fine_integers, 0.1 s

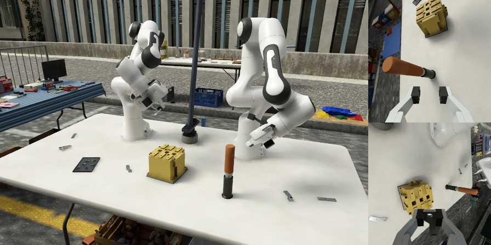R 315 -39 306, -17 62 -77, 23 78 57, 17. L 394 412 220, 18 -74 -64, -90 15 -42, 30. Camera 1435 523 689, -87 -34 -35, -36 93 0
31516,-3912,30617,-2456,-27353,-9273,1711,39377,41193,21982,14952,-21220,11277,3001

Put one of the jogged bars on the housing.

31036,-3214,29617,-2270,-28394,-7570,736,38584,46244,19512,16475,-21294,9306,3001
